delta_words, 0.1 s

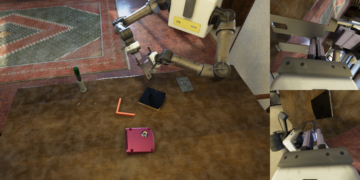R 8 809 937, 42 76 -49, -62 64 45, 14. L 72 845 937, -63 63 44, -51 -77 37, 3. Base. Camera 1095, -1 77 63, 100 1 0

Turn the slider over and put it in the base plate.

R left 11 up 21 away 12 tipaway 0 L right 7 up 7 near 5 tipaway 0 close 3 B500500500
